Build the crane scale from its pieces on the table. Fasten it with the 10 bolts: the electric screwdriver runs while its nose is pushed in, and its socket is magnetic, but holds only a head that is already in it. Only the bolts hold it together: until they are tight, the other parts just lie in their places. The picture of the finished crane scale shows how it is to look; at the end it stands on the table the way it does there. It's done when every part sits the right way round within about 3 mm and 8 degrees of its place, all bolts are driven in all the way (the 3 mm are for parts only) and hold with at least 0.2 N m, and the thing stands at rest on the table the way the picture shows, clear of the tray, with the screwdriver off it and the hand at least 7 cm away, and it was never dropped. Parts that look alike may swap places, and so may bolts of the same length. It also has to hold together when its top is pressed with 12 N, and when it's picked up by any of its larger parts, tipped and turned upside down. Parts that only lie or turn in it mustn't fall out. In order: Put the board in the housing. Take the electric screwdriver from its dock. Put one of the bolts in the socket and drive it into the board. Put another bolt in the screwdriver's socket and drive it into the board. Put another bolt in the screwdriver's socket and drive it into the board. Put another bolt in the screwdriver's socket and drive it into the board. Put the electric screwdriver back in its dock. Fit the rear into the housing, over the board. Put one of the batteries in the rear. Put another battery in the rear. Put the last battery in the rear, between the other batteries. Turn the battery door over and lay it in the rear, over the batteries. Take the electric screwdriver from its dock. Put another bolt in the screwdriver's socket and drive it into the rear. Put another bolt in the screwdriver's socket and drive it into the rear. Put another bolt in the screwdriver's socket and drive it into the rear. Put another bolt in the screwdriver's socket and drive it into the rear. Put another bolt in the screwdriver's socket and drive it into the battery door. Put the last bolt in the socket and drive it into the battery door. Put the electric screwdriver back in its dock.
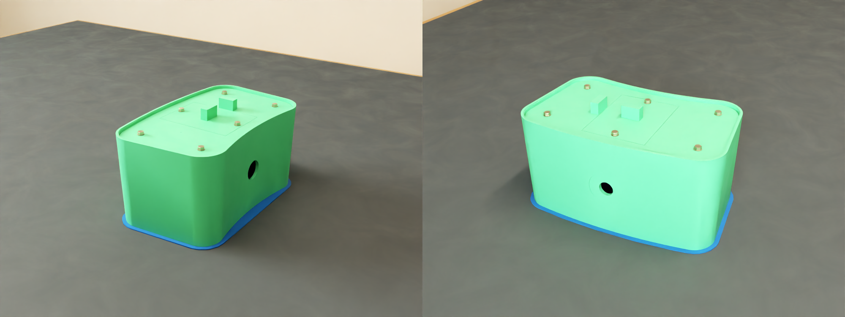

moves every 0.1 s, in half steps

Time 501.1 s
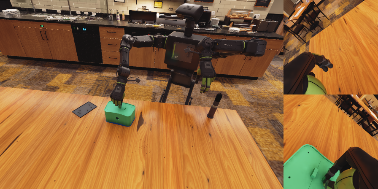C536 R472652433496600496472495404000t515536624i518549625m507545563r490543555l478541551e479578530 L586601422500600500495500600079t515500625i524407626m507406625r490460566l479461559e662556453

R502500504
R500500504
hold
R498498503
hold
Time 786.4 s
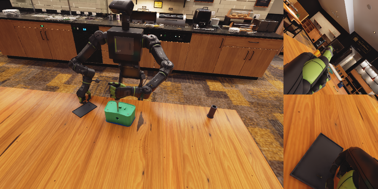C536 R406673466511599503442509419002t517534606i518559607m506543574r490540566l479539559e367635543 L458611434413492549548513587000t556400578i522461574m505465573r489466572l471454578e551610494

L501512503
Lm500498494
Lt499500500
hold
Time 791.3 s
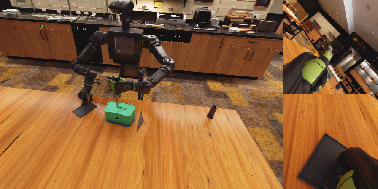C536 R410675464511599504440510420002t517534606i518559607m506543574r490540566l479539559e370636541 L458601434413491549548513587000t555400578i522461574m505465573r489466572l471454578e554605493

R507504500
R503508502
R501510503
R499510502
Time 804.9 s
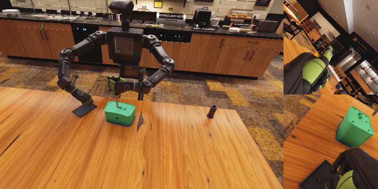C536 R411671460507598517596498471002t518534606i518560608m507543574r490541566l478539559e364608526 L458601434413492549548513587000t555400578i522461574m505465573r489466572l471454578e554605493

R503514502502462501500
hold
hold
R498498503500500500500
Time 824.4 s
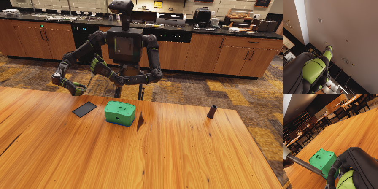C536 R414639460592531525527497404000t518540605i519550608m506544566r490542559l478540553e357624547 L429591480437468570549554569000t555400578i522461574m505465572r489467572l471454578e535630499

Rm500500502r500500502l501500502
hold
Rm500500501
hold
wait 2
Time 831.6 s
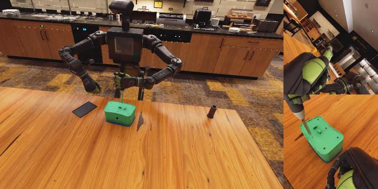C536 R436641463546578543531531410000t518540606i519550608m507543569r490541562l479539557e362604527 L464605451414492550549513586000t555400578i522461574m505465572r489467572l471454578e569607502

L501496503
hold
hold
hold
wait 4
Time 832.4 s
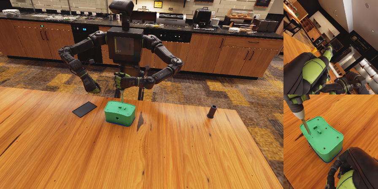C536 R436642463546578543531531410000t518540606i519550608m507543569r490541562l479539557e362604527 L464605451414492550549513586000t555400578i522461574m505465572r489467572l471454578e569607502

hold
hold
hold
hold
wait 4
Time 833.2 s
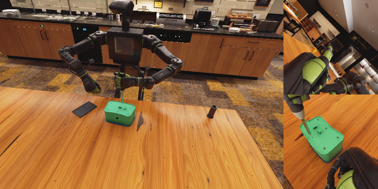C536 R436642463546578543531531410000t518540606i519550608m507543569r490541562l479539557e362604527 L464605451414492550549513586000t555400578i522461574m505465572r489467572l471454578e569607502

L496498502
L492500505
L490502506
L488502505
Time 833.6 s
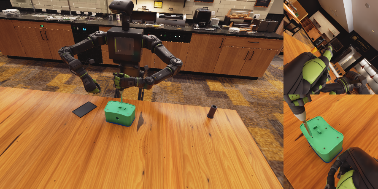C536 R436642463546578543531531410000t518540606i519550608m507543569r490541562l479539557e362604527 L462605451414492550549513586000t555400578i522461574m505465572r489467572l471454578e569608501

L491502504
L496502502
L503502499
L504502500
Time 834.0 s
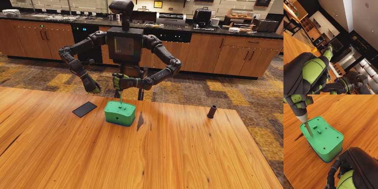C536 R436642463546578543531531410000t518540606i519550608m507543569r490541562l479539557e362604527 L461606451414492550549513586000t555400578i522461574m505465572r489467572l471454578e568609501

hold
L502500501
L499500502
L499502502
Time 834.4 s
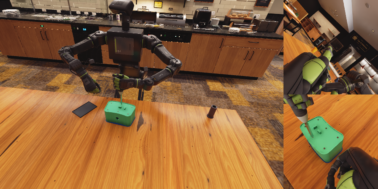C536 R436642463546578543531531410000t518540606i519550608m507543569r490541562l479539557e362604527 L462607451414492550549513586000t555400578i522461574m505465572r489467572l471454578e568609501

L501502503
L501496503
hold
hold
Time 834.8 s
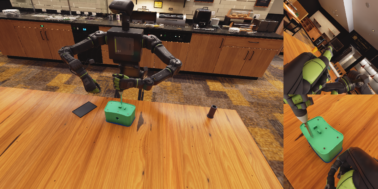C536 R436642463546578543531531410000t518540606i519550608m507543569r490541562l479539557e362604527 L462607451414493550549513586000t555400578i522461574m505465572r489467572l471454578e568609501

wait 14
L501498503
hold
L502498504
hold
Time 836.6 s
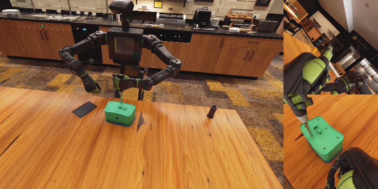C536 R436642463546578543531531410000t518540606i519550608m507543569r490541562l479539557e362604527 L462607451414492550549513586000t555400578i522461574m505465572r489467572l471454578e568609501

L503500502
L503498502
L502498504
L500496504
L498496503
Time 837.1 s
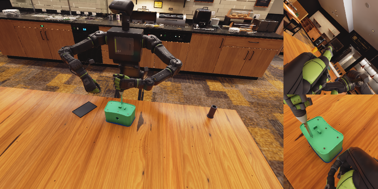C536 R436642463546578543531531410000t518540606i519550608m507543569r490541562l479539557e362604527 L462607451414492550549513586000t555400578i522461574m505465572r489467572l471454578e568609501

L496496502
L497498501
hold
L502498501
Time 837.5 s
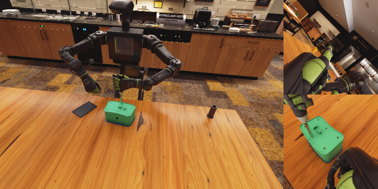C536 R436642463546578543531531410000t518540606i519550608m507543569r490541562l479539557e362604527 L462608451414492550549513586000t555400578i522461574m505465572r489467571l471454578e568609501

hold
hold
L500498504
hold
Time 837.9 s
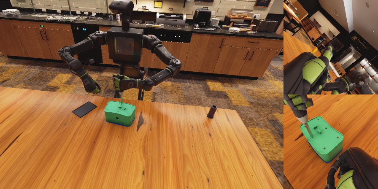C536 R436642463546578543531531410000t518540606i519550608m507543569r490541562l479539557e362604527 L462608451414492550549513586000t555400578i522461574m505465572r489467571l471454578e568609501

hold
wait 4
L501498503e498494496
hold
hold
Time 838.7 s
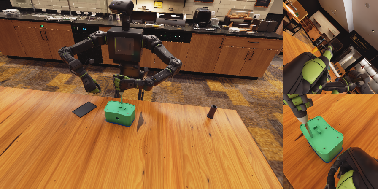C536 R436641463546578543531531410000t518540606i519550608m507543569r490541562l479539557e362604527 L462608451414492550549513586000t555400578i522461574m505465572r489467572l471454578e568609501

hold
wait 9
L499500502
L499506502500500500500
L501508503
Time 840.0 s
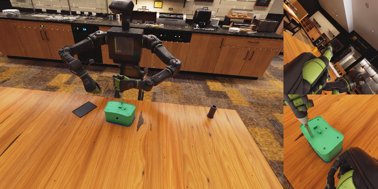C536 R436641463546578543531531410000t518540606i519550608m507543569r490541562l479539557e362604527 L462609451414492550549513586000t555400578i522461574m505465572r489467571l471454578e568609501

L500512504502500501500
L501512503
L499508502502500504500
hold
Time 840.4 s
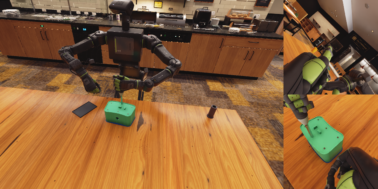C536 R436641463546578543531531410000t518540606i519550608m507543569r490541562l479539557e362604527 L462609451414492550549514586000t555400578i522461574m505465572r489467571l471454577e567610501

hold
Lr499499496
hold
hold
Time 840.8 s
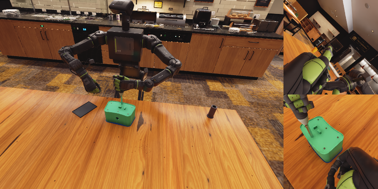C536 R436641463546578543531531410000t518540606i519550608m507543569r490541562l479539557e362604527 L462609451414492550549514586000t555400578i522461574m505465572r489467571l471454577e567610501

L501508503
hold
hold
L499508502
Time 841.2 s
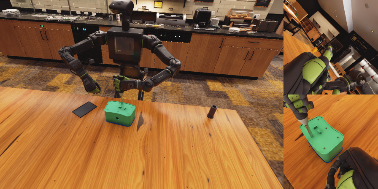C536 R436641463546578543531531410000t518540606i519550608m507543569r490541562l479539557e362604527 L462610451414492550549514586000t555400578i522461574m505465572r489467571l471454577e567610501

hold
hold
L501508503
hold
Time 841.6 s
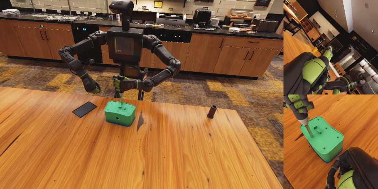C536 R436641463546578543531531410000t518540606i519550608m507543569r490541562l479539557e362604527 L462610451414492550549514586000t555400578i522461574m505465572r489467571l471454577e567610501

L499508502
L499510502
hold
hold
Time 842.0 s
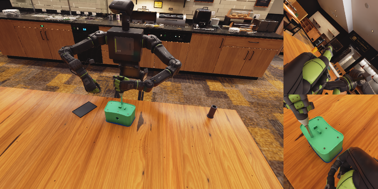C536 R436641463546578543531531410000t518540606i519550608m507543569r490541562l479539557e362604527 L462610451414492550549514586000t555400578i522461574m505465572r489467571l471454577e567610501

hold
hold
hold
hold
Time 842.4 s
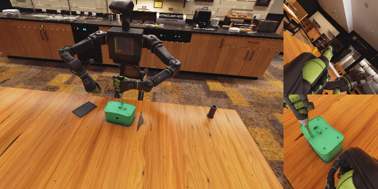C536 R436641463546578543531531410000t518540606i519550608m507543569r490541562l479539557e362604527 L462610451414492550549514586000t555400578i522461574m505465572r489467571l471454577e567610501

L501510503
hold
hold
hold
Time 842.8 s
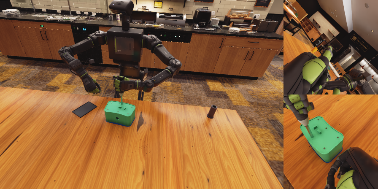C536 R436641463546578543531531410000t518540606i519550608m507543569r490541562l479539557e362604527 L462610451414492550549514586000t555400578i522461574m505465572r489467571l471454577e567610501

hold
L500510500
hold
hold
